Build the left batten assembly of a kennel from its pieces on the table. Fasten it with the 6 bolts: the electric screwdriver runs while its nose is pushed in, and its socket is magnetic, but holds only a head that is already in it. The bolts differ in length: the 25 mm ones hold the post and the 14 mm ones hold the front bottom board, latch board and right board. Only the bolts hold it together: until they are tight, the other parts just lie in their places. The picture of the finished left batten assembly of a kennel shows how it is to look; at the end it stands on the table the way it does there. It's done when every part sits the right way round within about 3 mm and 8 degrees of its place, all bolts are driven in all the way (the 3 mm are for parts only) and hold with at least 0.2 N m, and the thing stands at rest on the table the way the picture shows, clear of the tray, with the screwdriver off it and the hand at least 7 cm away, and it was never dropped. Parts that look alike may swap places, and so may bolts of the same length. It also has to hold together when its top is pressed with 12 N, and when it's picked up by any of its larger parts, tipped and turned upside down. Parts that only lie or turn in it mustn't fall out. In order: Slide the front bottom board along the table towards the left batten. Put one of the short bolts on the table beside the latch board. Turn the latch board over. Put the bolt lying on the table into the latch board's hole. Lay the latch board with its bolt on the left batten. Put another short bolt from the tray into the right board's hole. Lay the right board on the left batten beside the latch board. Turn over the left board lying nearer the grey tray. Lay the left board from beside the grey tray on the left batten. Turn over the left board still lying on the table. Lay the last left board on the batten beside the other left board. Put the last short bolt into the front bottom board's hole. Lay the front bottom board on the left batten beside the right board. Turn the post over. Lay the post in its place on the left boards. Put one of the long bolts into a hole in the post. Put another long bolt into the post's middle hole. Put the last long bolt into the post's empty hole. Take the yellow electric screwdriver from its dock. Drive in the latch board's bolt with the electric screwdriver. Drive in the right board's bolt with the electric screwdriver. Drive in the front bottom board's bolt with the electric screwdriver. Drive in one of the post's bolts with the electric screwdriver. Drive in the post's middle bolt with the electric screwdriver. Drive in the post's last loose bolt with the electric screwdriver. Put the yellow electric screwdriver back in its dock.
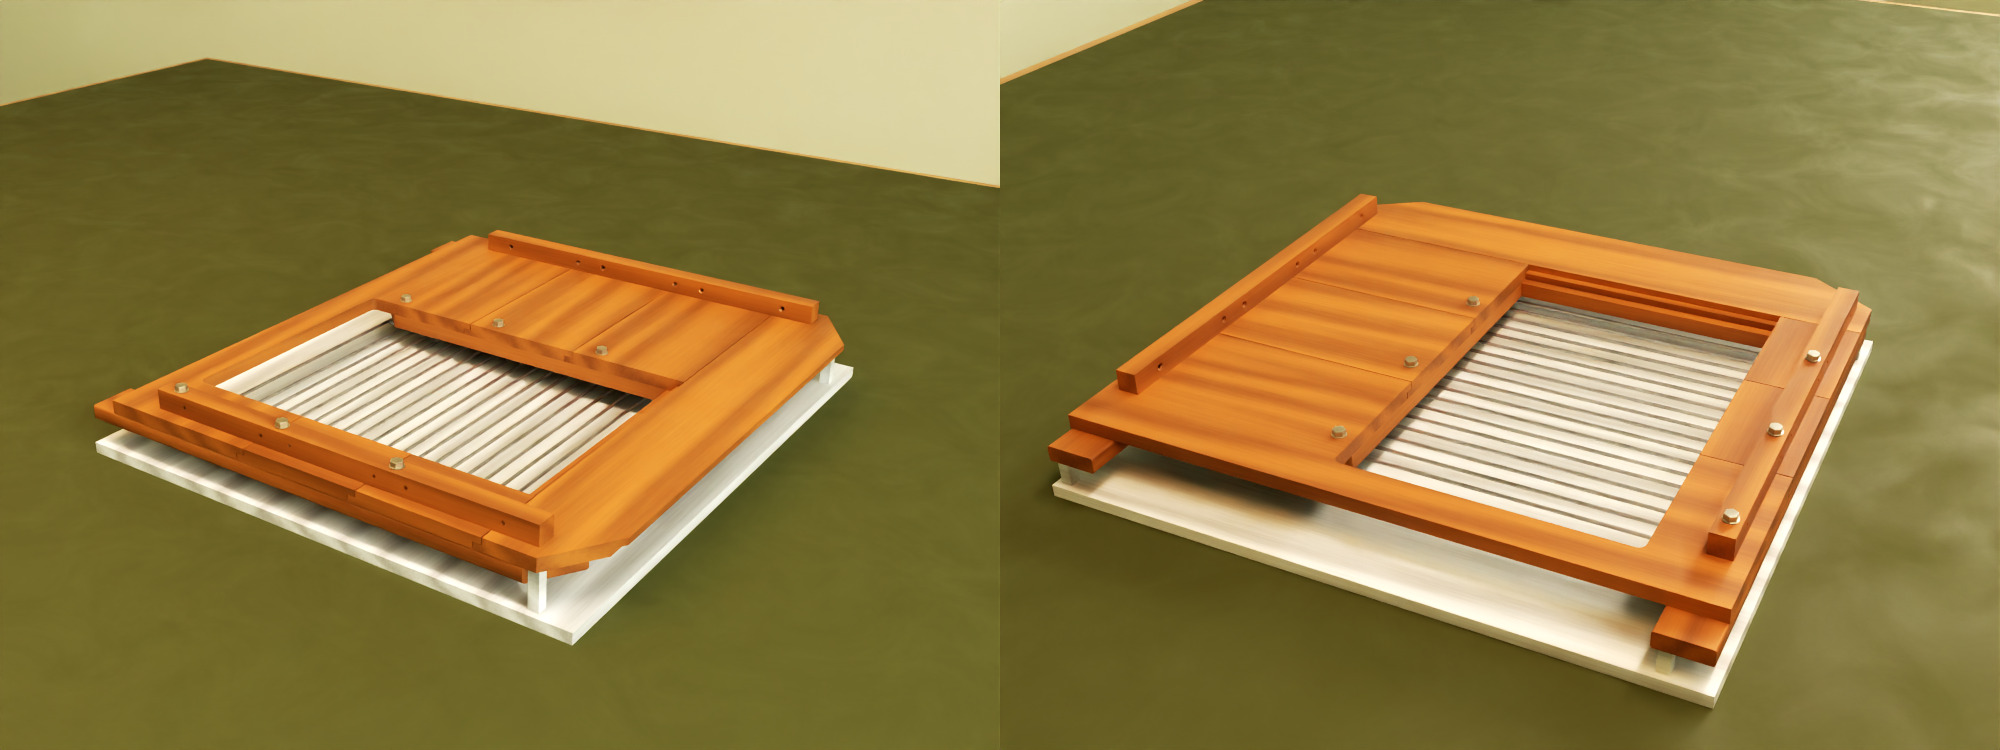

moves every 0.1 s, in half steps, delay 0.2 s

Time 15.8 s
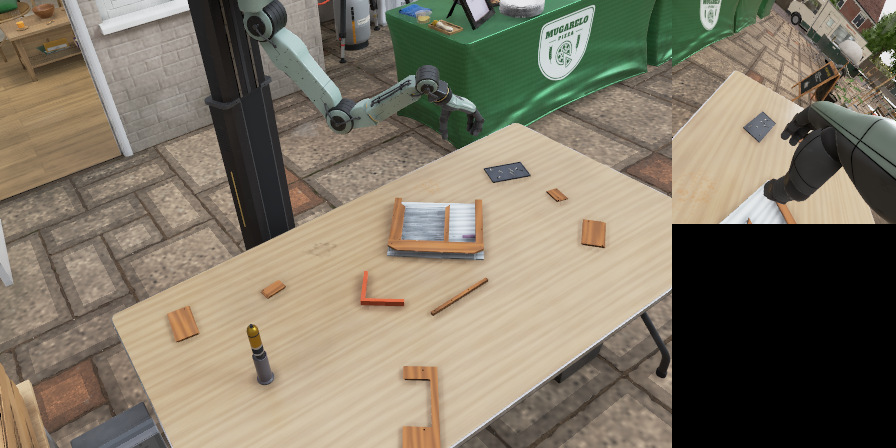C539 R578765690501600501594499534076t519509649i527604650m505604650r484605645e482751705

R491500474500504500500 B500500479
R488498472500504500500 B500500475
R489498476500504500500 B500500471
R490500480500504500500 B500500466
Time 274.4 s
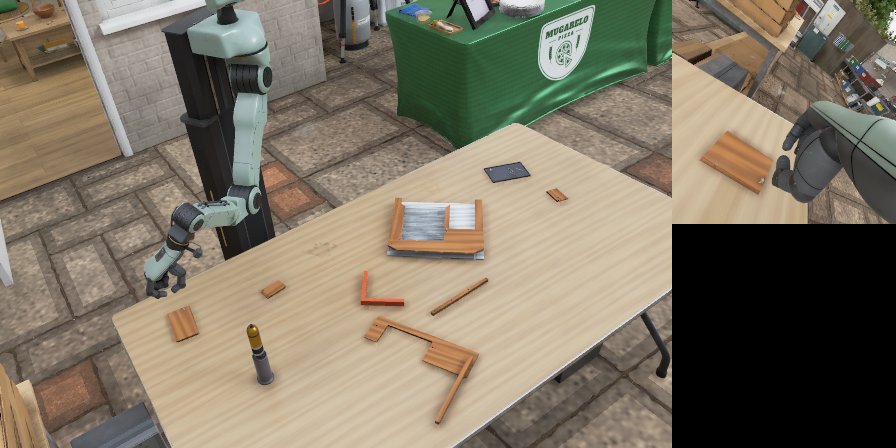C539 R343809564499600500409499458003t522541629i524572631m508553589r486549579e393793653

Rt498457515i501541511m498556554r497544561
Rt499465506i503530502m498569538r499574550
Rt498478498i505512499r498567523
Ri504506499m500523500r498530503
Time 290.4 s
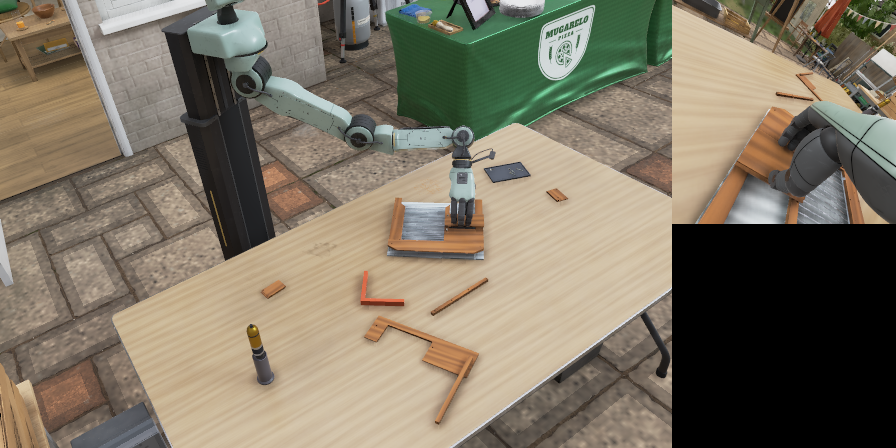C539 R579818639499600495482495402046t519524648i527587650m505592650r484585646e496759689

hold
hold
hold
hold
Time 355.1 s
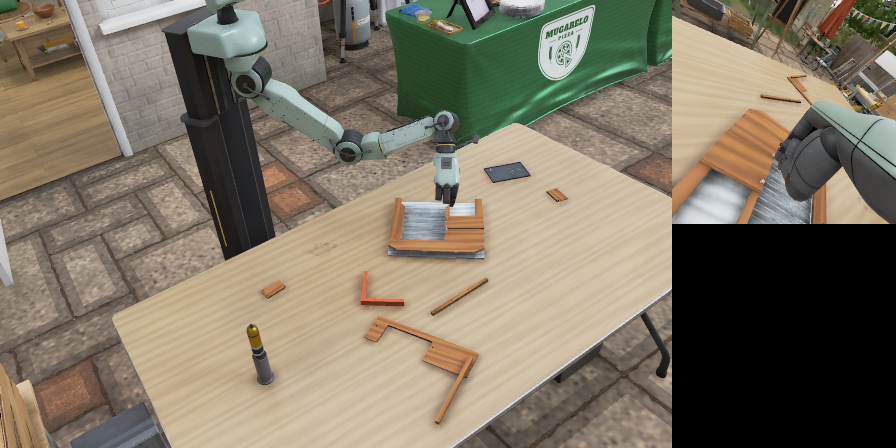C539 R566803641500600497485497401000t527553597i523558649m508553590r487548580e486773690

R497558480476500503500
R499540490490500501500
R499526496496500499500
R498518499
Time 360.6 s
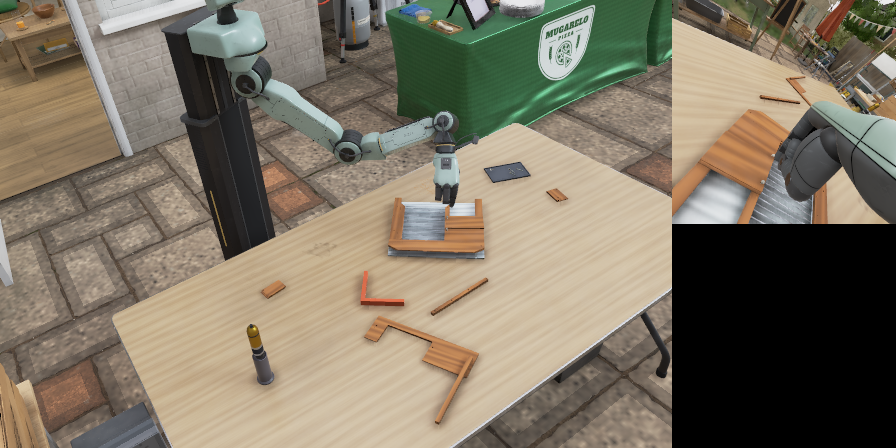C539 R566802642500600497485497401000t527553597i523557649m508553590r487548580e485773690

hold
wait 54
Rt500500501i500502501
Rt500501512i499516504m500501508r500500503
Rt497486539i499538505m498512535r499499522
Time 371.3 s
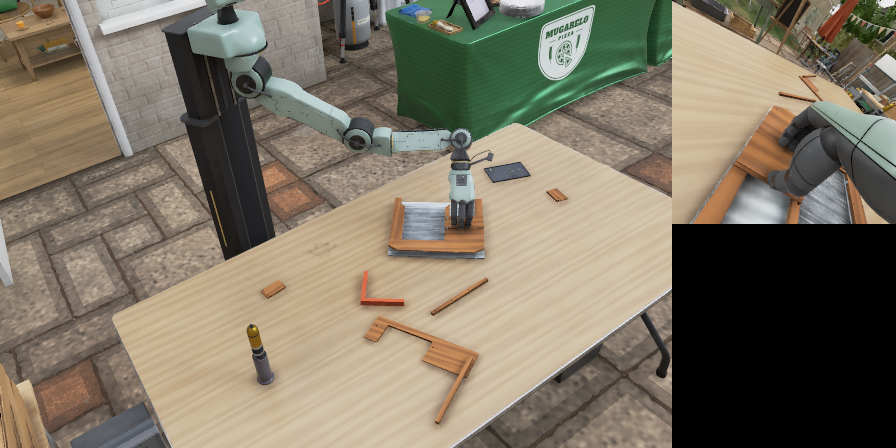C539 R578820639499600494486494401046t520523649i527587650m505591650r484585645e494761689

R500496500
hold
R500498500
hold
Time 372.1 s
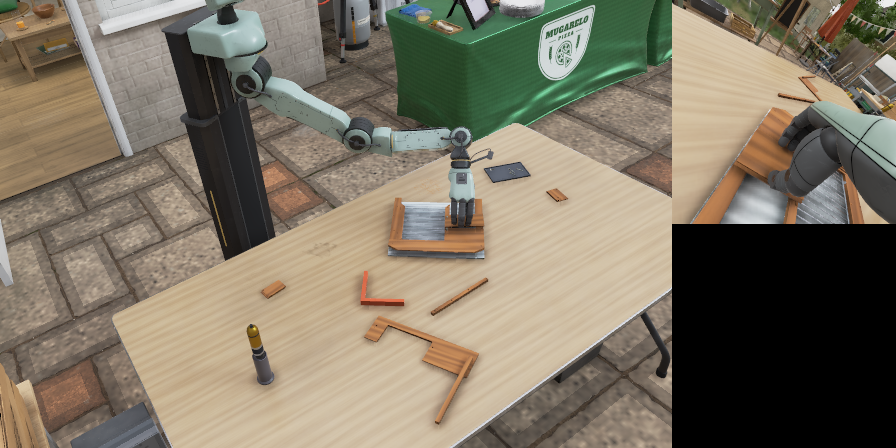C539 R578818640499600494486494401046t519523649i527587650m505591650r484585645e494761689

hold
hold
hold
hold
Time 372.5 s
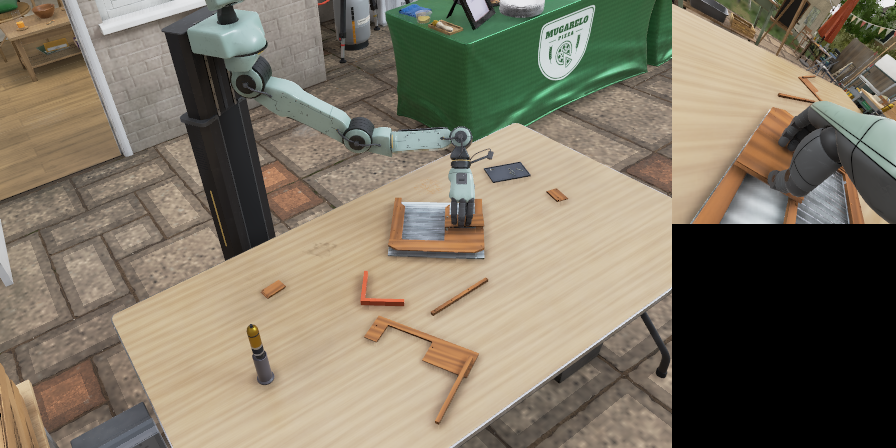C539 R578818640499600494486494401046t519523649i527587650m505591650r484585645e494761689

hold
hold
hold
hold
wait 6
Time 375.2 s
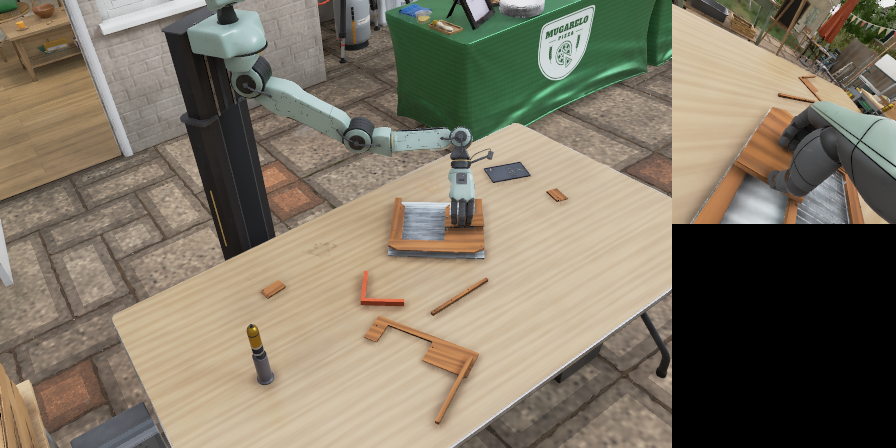C539 R578818640499600494486494401046t519523649i527587650m505591650r484585645e494761689

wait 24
R501500502500502500500
R501502504502504499500
R499502504
R499502502500502500500
hold
hold
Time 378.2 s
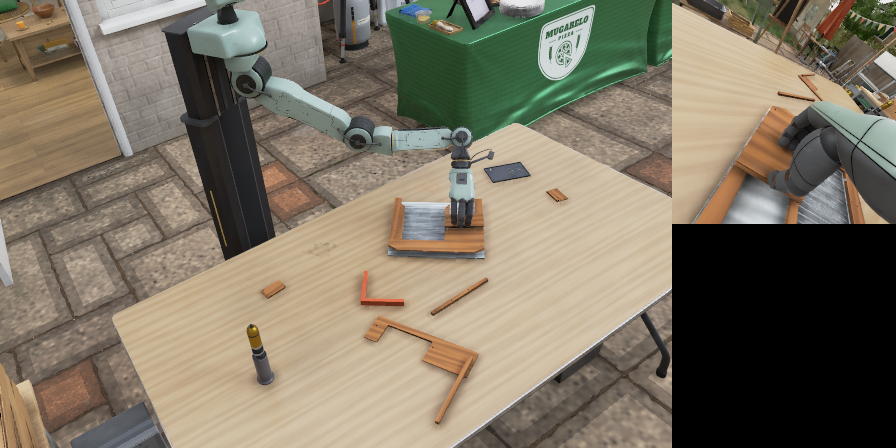C539 R579818640499600495484495401046t519523649i527587650m505591650r484585645e495761689

hold
hold
hold
hold
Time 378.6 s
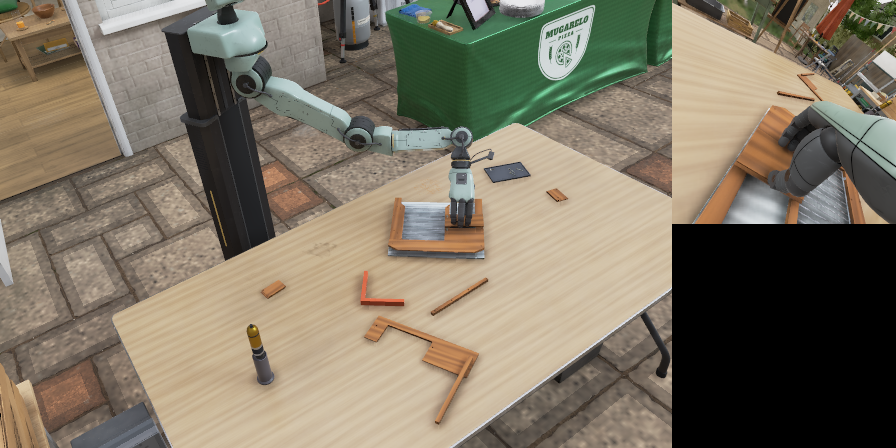C539 R578819640499600495483494402046t519523649i527587650m505591650r484585645e495760689

hold
hold
hold
hold
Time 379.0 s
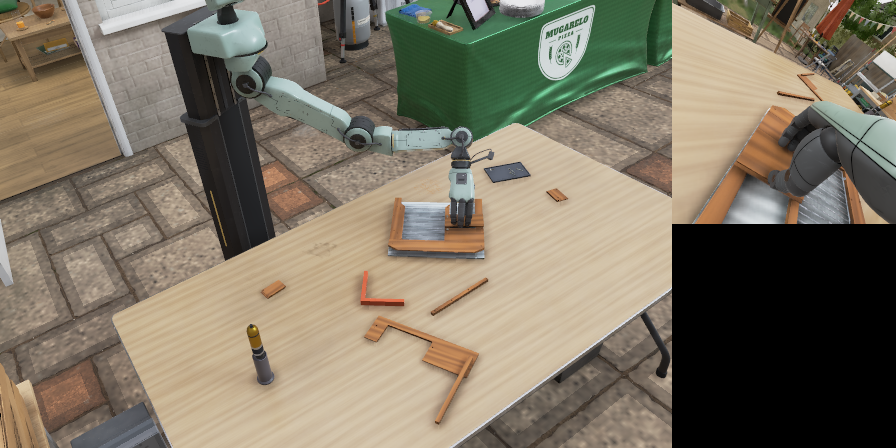C539 R578819640499600495483495402046t519524648i527587650m505591650r484585645e495760689

hold
hold
hold
hold
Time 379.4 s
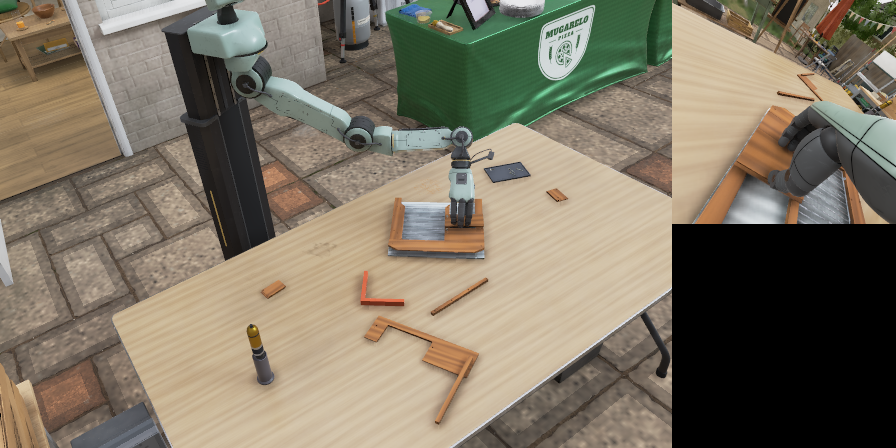C539 R578819640499600495483495402046t519524648i527587650m505591650r484585645e495760689

hold
hold
hold
hold
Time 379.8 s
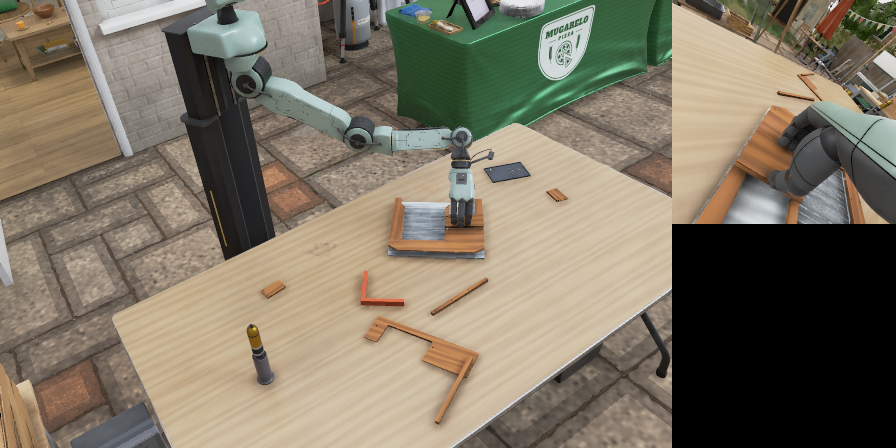C539 R578819640499600495483495402046t519524648i527587650m505591650r484585645e495760689

hold
hold
hold
hold
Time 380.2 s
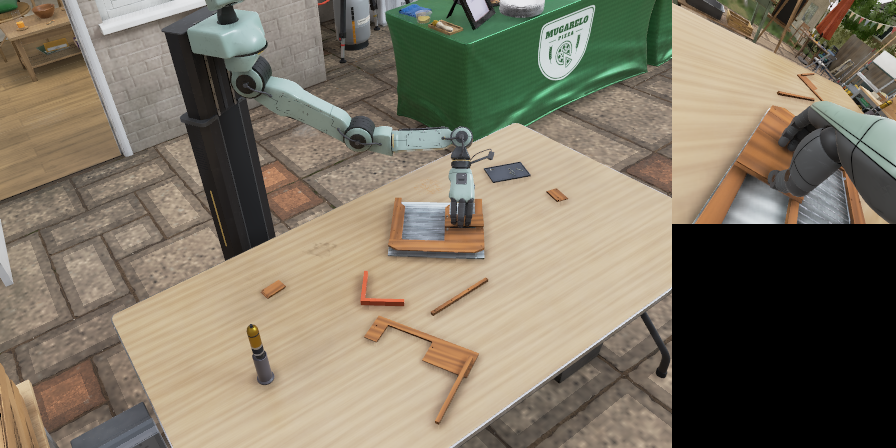C539 R578819640499600495483495402046t519524648i527587650m505591650r484585645e495760689

hold
hold
hold
hold
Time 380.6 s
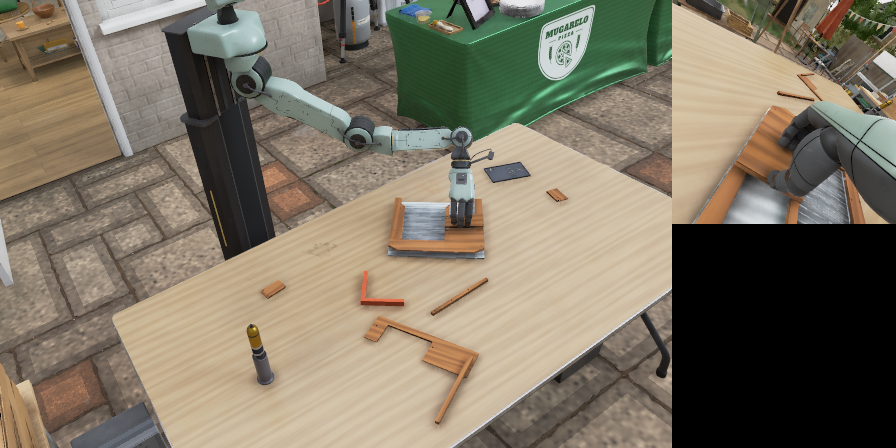C539 R578819640499600495483495402046t519524648i527587650m505591650r484585645e495760689

hold
hold
hold
hold
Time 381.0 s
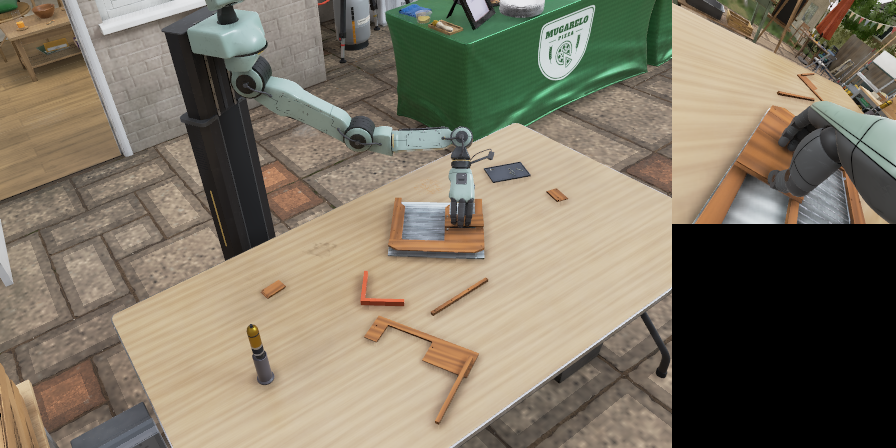C539 R578819640499600495483495402046t519524648i527587650m505591650r484585645e495760689

hold
hold
hold
hold
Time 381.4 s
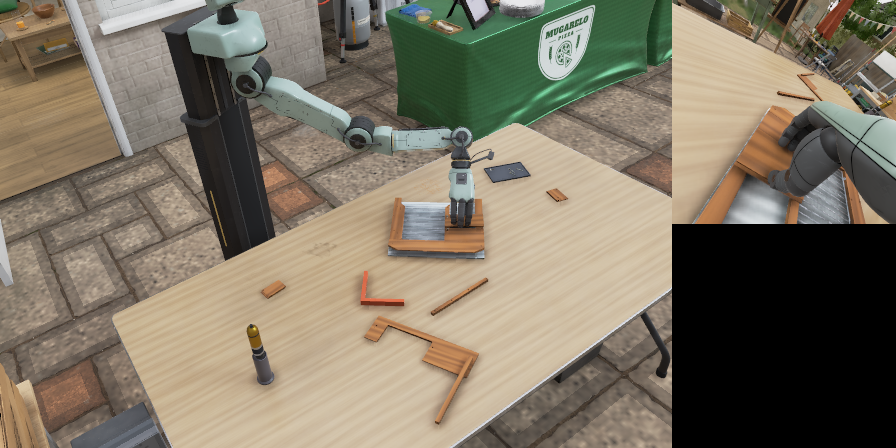C539 R578819640499600495483495402046t519524648i527587650m505591650r484585645e495760689

hold
hold
hold
hold
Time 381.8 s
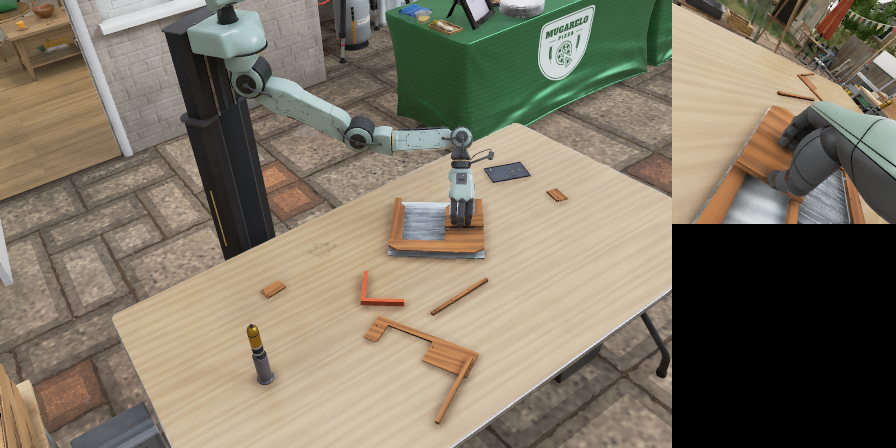C539 R578819640499600495483495402046t519524648i527587650m505591650r484585645e495760689

hold
hold
hold
hold
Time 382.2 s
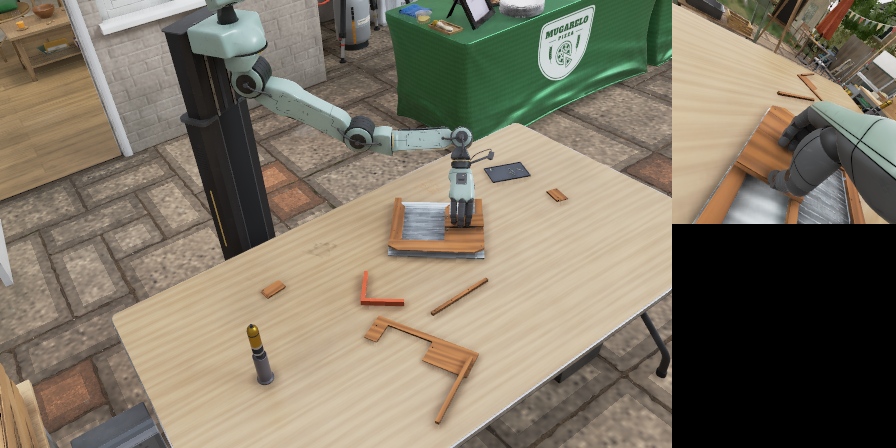C539 R578819640499600495483495402046t519524648i527587650m505591650r484585645e495760689

hold
hold
R500502500
hold
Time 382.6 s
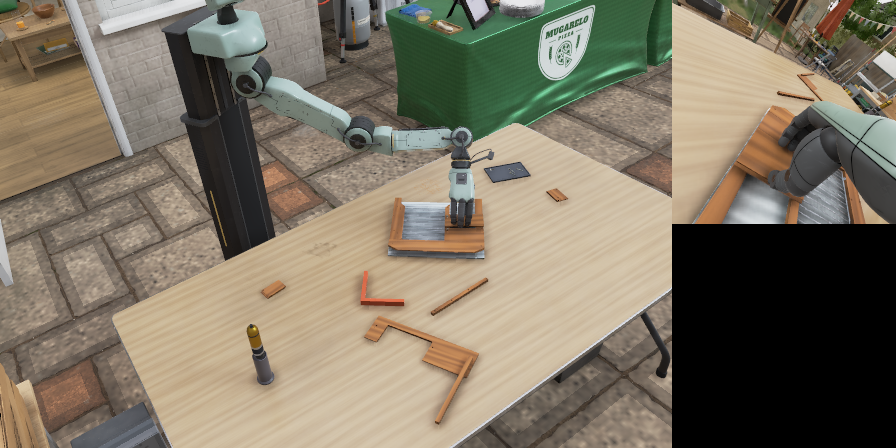C539 R578819640499600495483495402046t519524648i527587650m505591650r484585645e495760689

R498504501502500499500
R498504501
R498504499
R499504498
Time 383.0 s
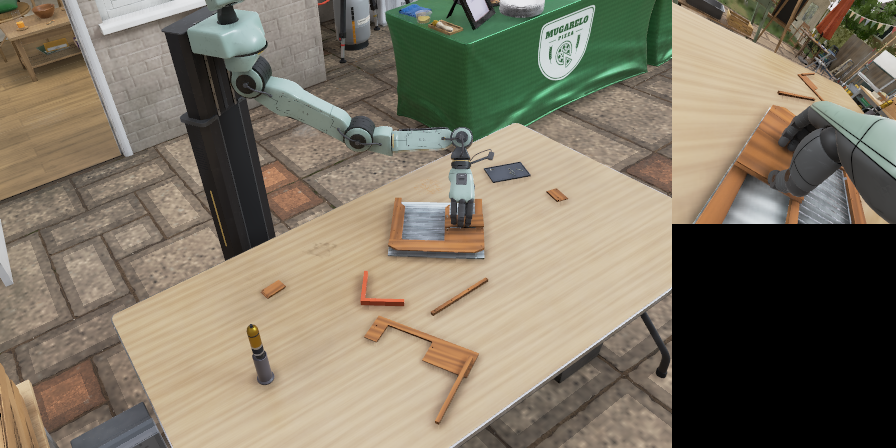C539 R578819640499600495483495402046t519524648i527587650m505591650r484585645e495760689

hold
R500502500
hold
hold
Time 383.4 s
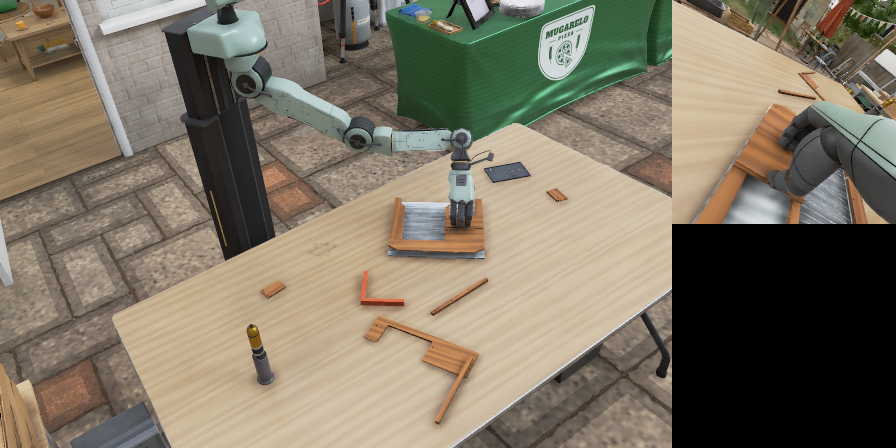C539 R578820640499600496483496402046t520524649i527587650m505591650r484585645e495760689

hold
hold
hold
hold
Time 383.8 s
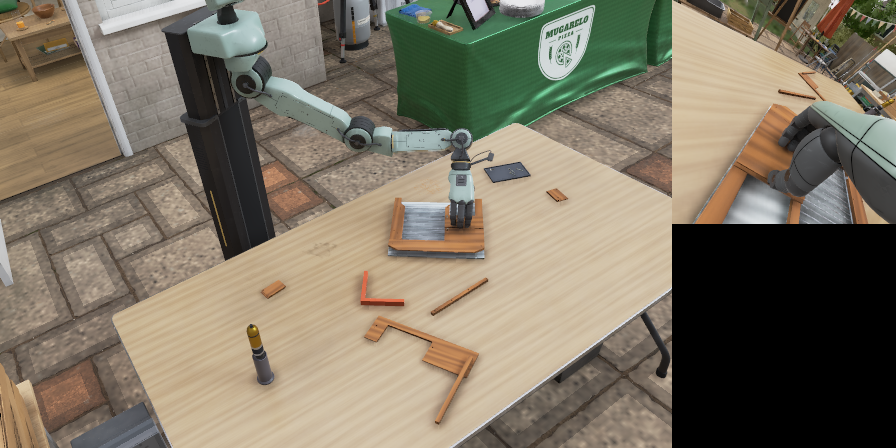C539 R578820640499600496483495402046t520524649i527587650m505591650r484585645e495760689

hold
hold
hold
hold
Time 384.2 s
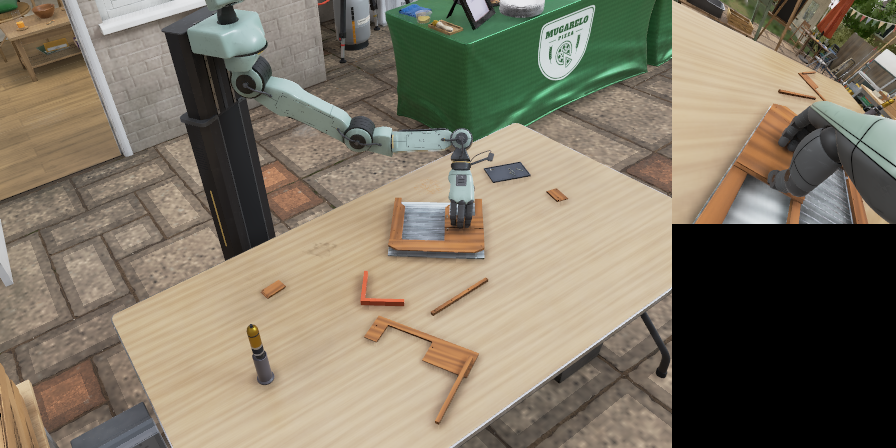C539 R578820640499600496483496402046t520524649i527587650m505591650r484585645e495760689

hold
hold
hold
hold
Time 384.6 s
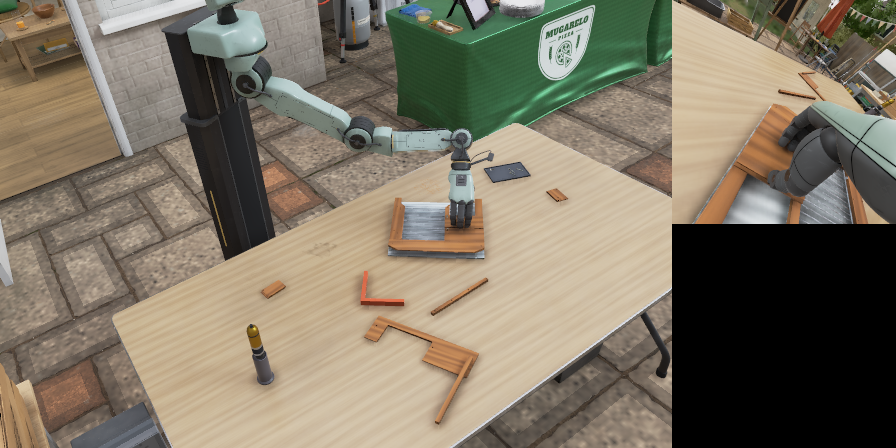C539 R578820640499600496483496402046t520524649i527587650m505591650r484585645e495760689

hold
hold
hold
hold
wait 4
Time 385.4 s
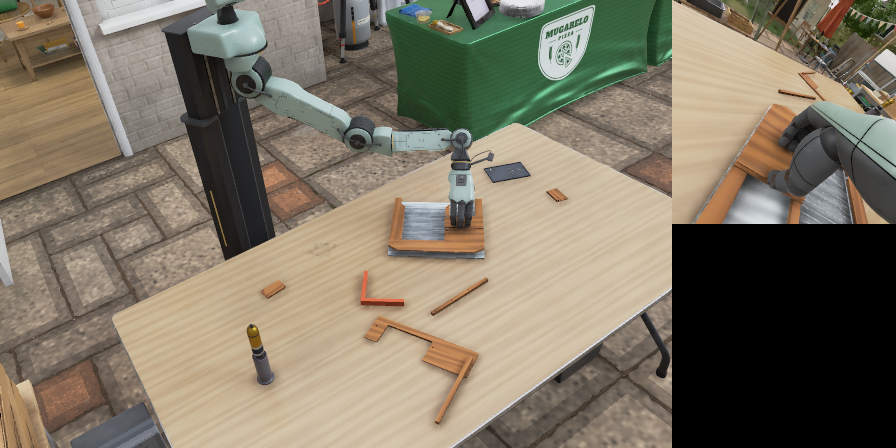C539 R578820640499600496483496402046t520524649i527587650m505591650r484585645e495760689

hold
hold
hold
hold
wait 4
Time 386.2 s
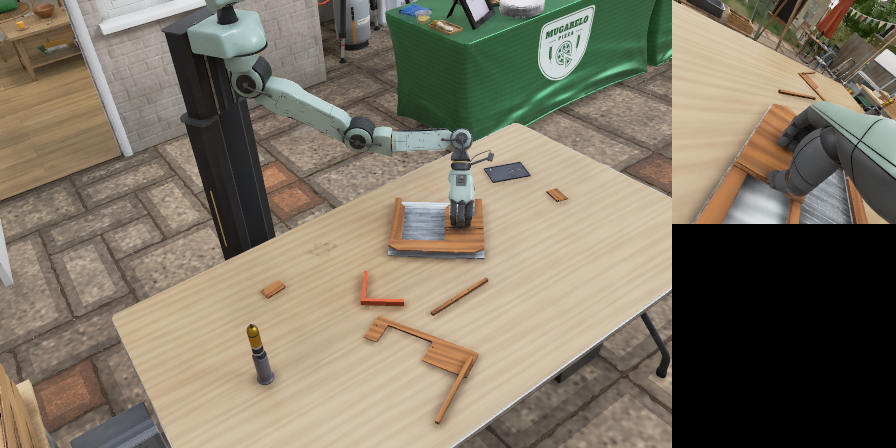C539 R578820640499600496483496402046t520524649i527587650m505591650r484585645e495760689

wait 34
Rt501516497i500492498
Rt500509498i500496499m500497498r500503500
Rt500500499i500503500m500501499r500508500
Rt500495500i500507500m500503499r500509500
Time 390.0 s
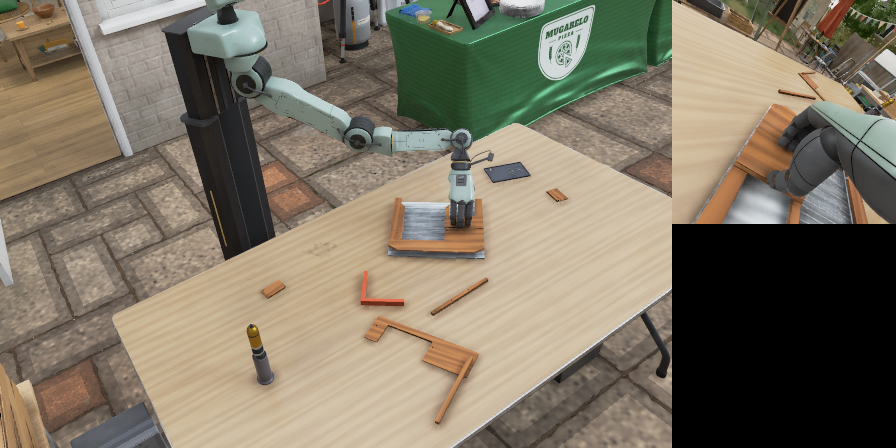C539 R578820640499600496483496402046t520524649i527587650m505591650r484585645e495760689

Rt500494500i500508500m500503500
Ri500505501r500503500
R500500500
Ri500499500
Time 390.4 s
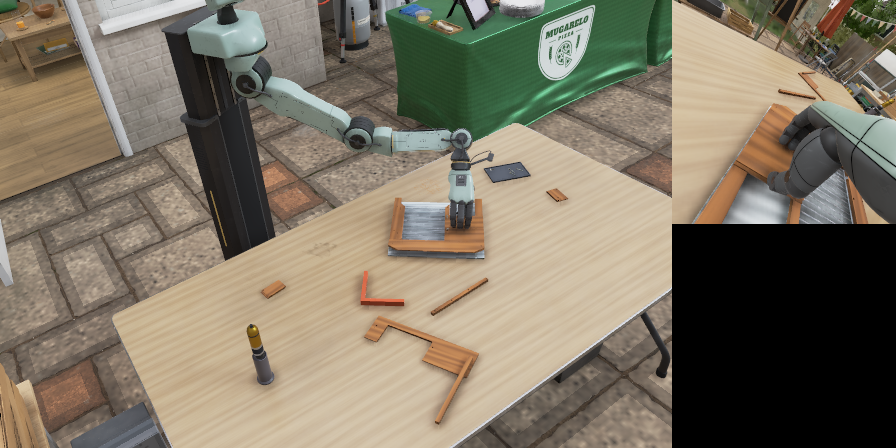C539 R578820640499600496483495402051t520521648i527591649m505593649r484593645e495761689

Rt500500501
R499500498
R499500496
R499500496
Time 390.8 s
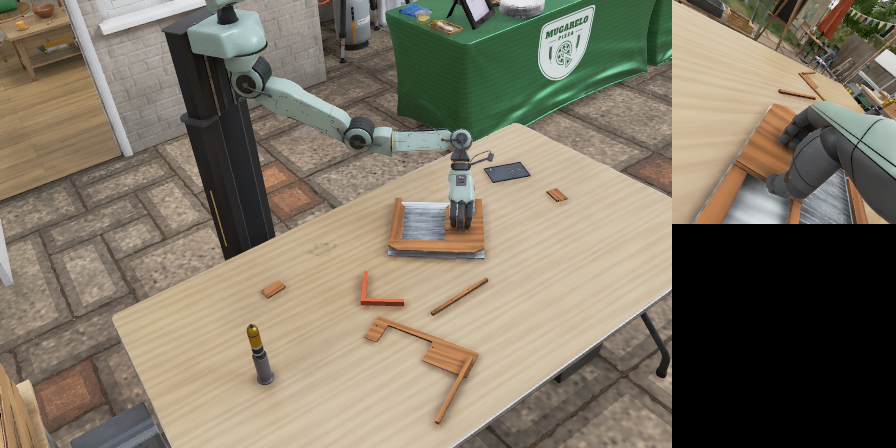C539 R578820640499600495483495402057t520518648i527594650m505594650r484594645e495761689

R498500494
R498498494t500501499
R499496496
R500488500
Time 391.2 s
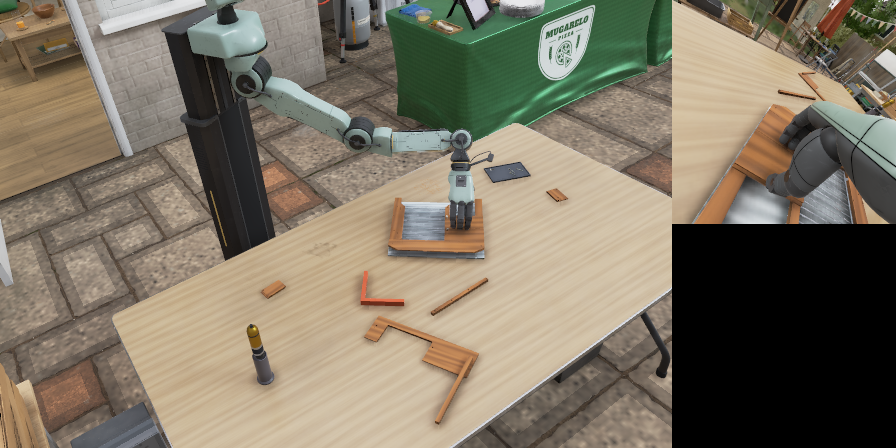C539 R578820639499600495483495401057t520518649i527593650m505594650r484594645e495761689

R499476502
R491462505
R479454508502498501500
R467452509
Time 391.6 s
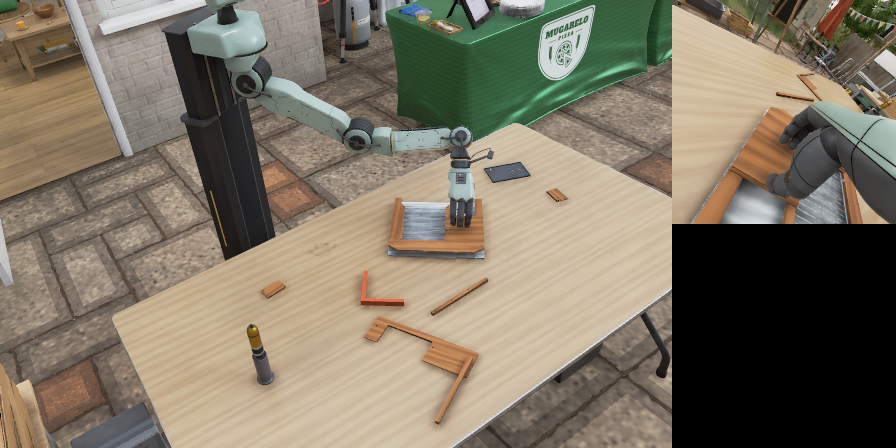C539 R578817639499600495483495402056t520518648i527593650m505594650r484594645e494761689

R459456509504500499500
R460460511504500499500
R467468509504498501500
R476478505
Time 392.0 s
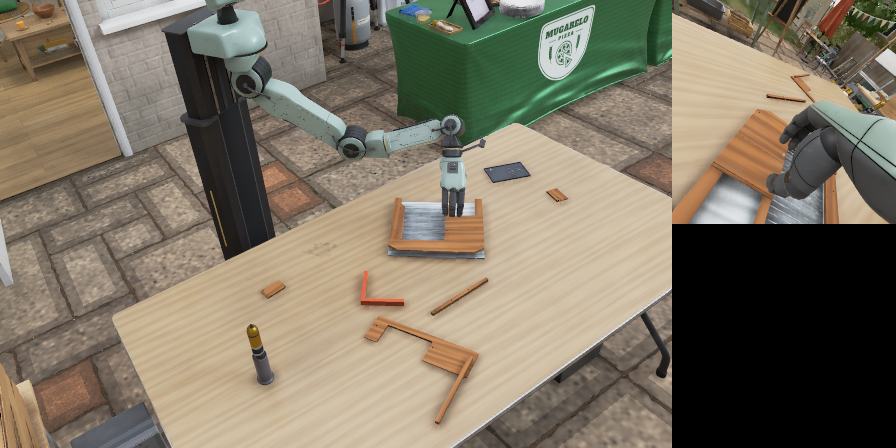C539 R570806641501600497484498401056t520518648i527593650m505594650r484594645e489769689

hold
R498498501
hold
hold
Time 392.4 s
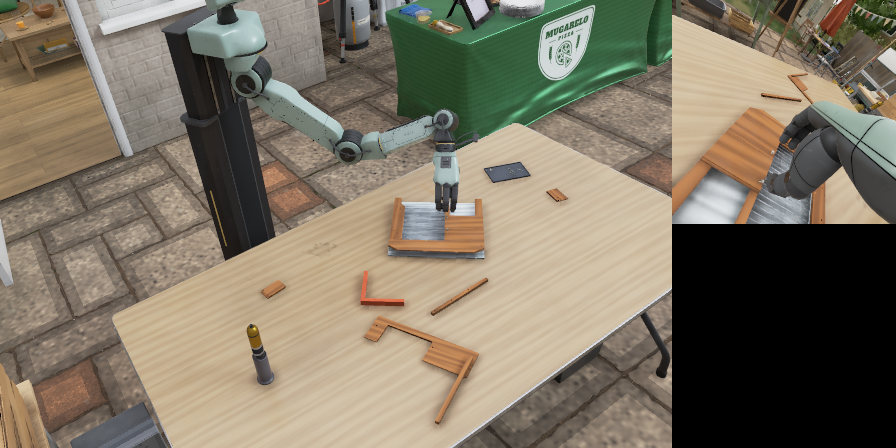C539 R566802642500600499485499401056t520518648i527593650m505594650r484594645e486773690

hold
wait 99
R496500493
R487498483
R476496467500498500500
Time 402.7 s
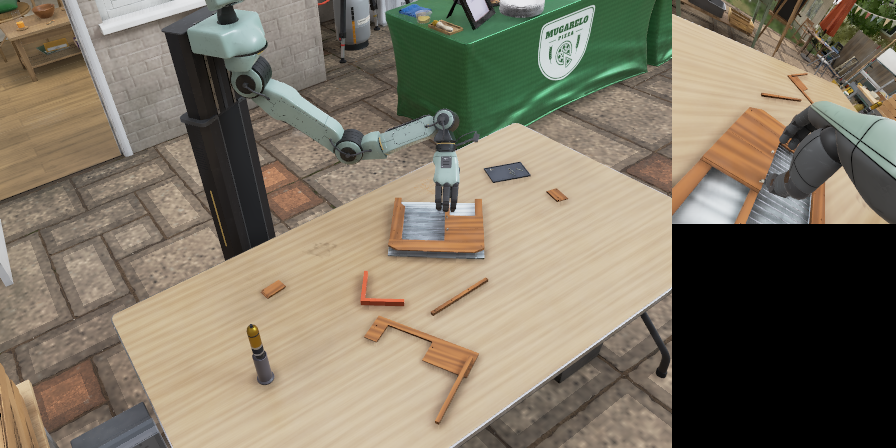C539 R566802642500600499485499401056t520518648i527593650m505594650r484594645e486772690

R467496455500496500500
R457498441500496500500
R450498431500494500500i500501500
R446502426500494500500
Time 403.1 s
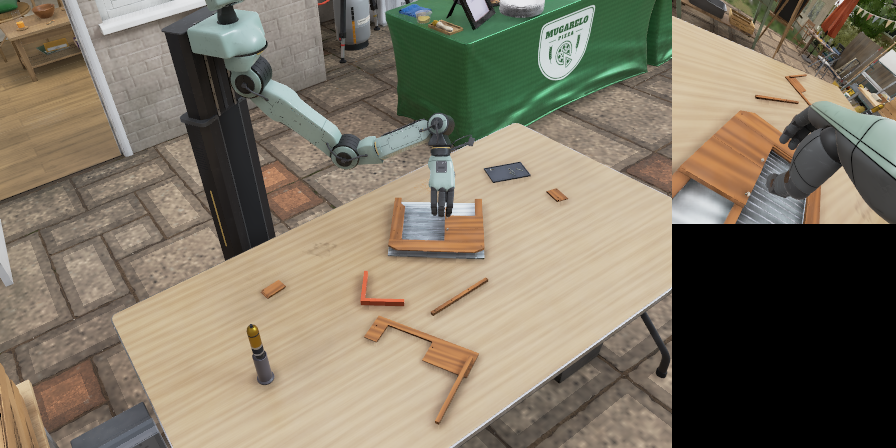C539 R561801636500600499487499401056t520518648i527593650m505594650r484594645e483775686

R446506424500494500500
R444510424
R444512424498496501500
R444514424498494501500
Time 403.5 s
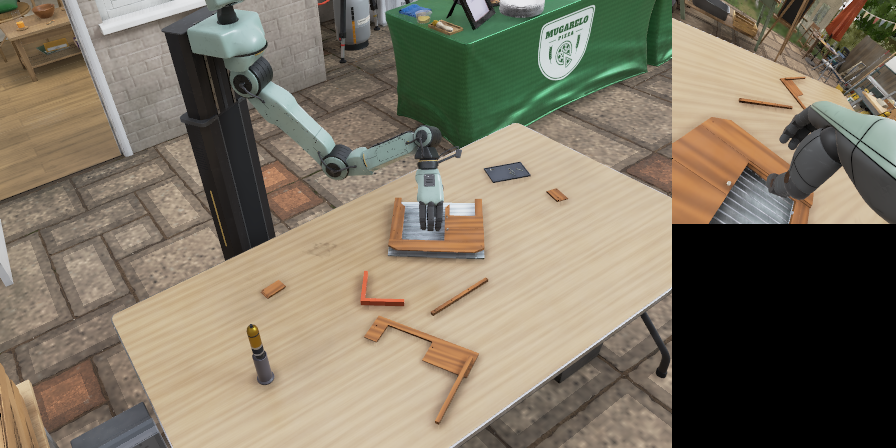C539 R549802617500600499492499400057t520518648i527594650m505594650r484594645e475781679

R444516426500494500500
R447520428500494500500
R449522427498494501500
R453522436498496501500
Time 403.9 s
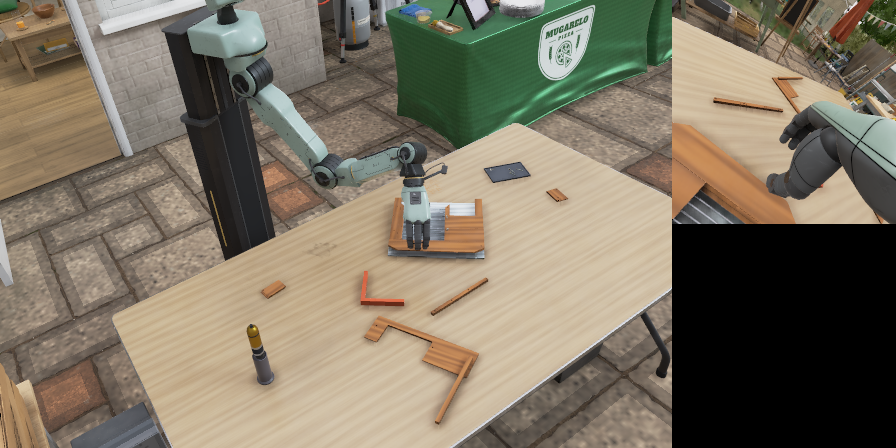C539 R536805601500600500496500400057t520518648i527594650m505594650r484594645e467785672

R461520449500498500500
R471516464500498500500
R480510474
R490506488
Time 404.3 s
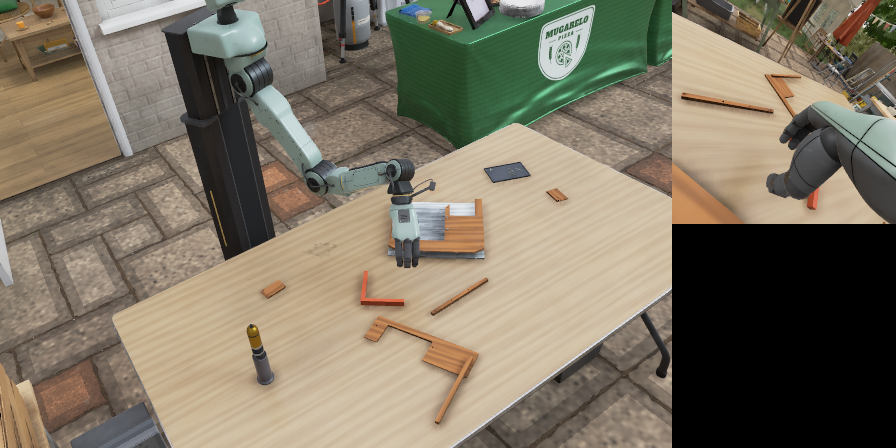C539 R528810588500600500499500400057t520518648i527594650m505594650r484594645e460787667

R497502497
hold
hold
hold
hold
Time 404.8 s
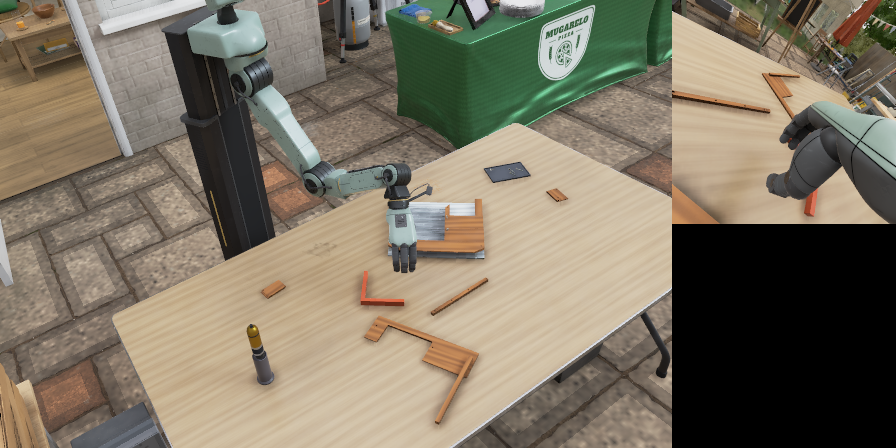C539 R525811585500600499499499400057t520518648i527594650m505594650r484594645e459787665

hold
B500500502
R505500505500498500500 B500500507
R514500513500496500500 B500500514
R521500523500494500500 B500500520
R524500527500494500500 B500500527
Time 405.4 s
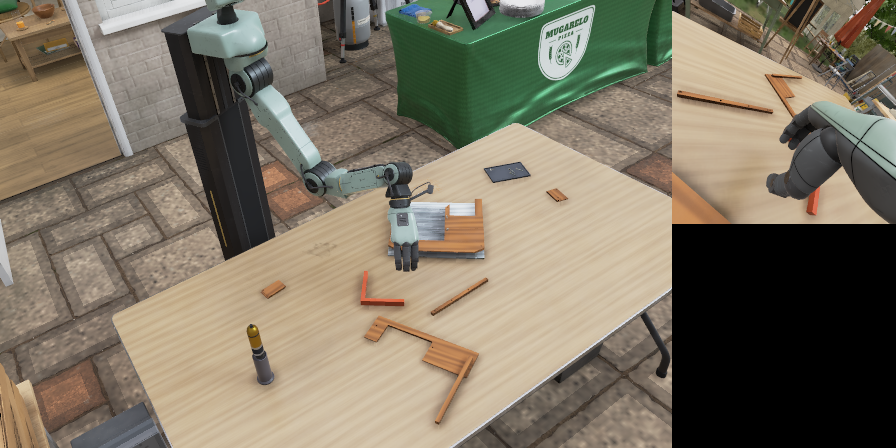C539 R528811588500600499502499400057t520518648i527594650m505594650r484594645e459787666

R525500528500496500500 B500500533
R523498529498496501500 B500500538
R520498528500494500500 B500500544
R518500526500494500500 B500500549
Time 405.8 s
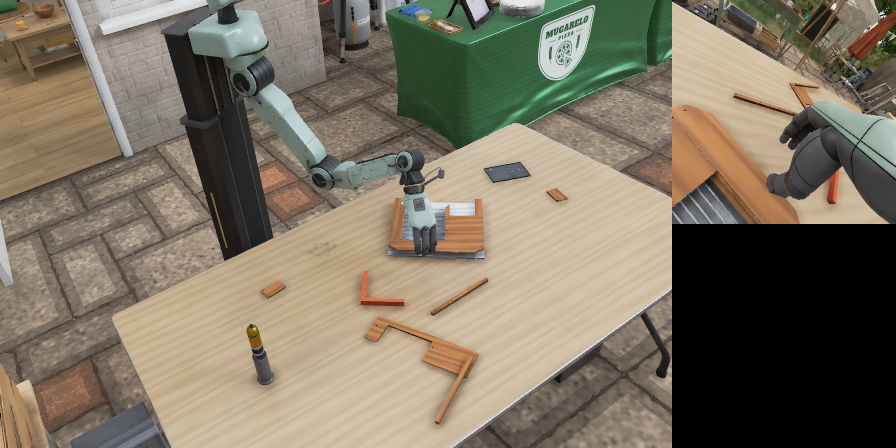C539 R541811603500600499513499401057t520518648i527594650m505594650r484594645e464787674

R515500525500496500500 B500500553
R513500525500496500500 B500500557
R513500523500496500500 B500500561
R510500520500496500500 B500500563
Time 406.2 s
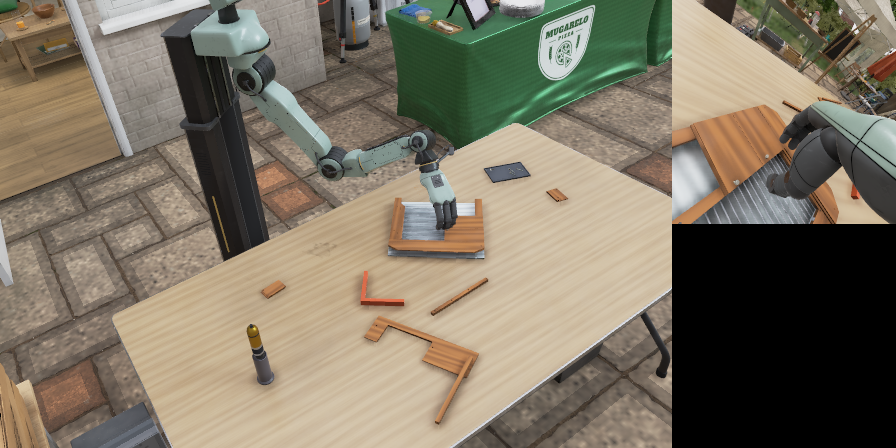C539 R561811637500600499533499406057t520518648i527594650m505594650r484594645e470787688

R507500517 B500500565
R504500513499498498500 B500500566
R501500510 B500500568
R500500506500498500500 B500500567
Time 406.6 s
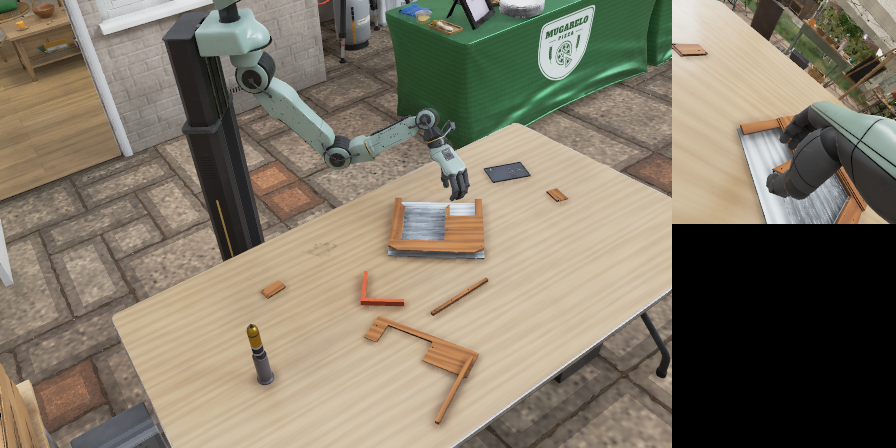C539 R574811676500600499553499415057t520518648i527594650m505594650r484594645e475787705

B500500567
R499498498 B500500566
R499498496 B500500564
R500500492502502499500 B500500561
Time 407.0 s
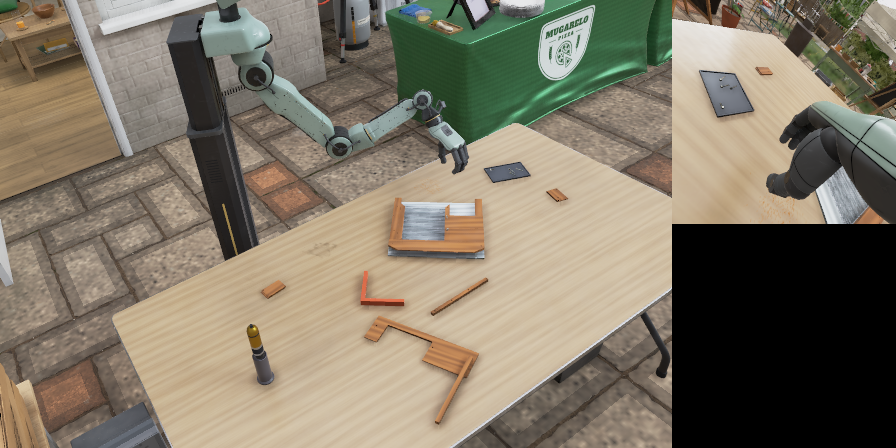C539 R578811716501600499571499429057t520518648i527594650m505594650r484594645e474787723

R501500487 B500500558
R501500483500502500500 B500500554
R503500481500504500500 B500500549
R504500478500504500500 B500500545
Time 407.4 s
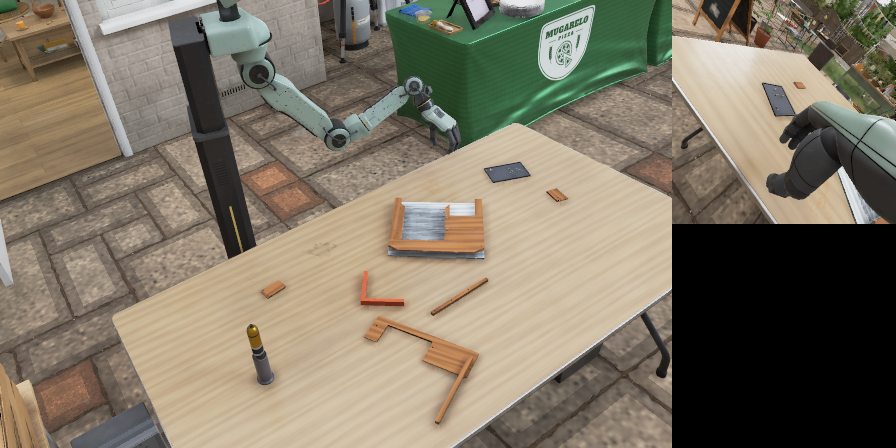C539 R575811748501600499582499443057t520518648i527594650m505594650r484594645e472787738

R506498476500504500500 B500500540
R507500471500504500500 B500500534
R508500469500504500500 B500500528
R508500469500506500500 B500500522
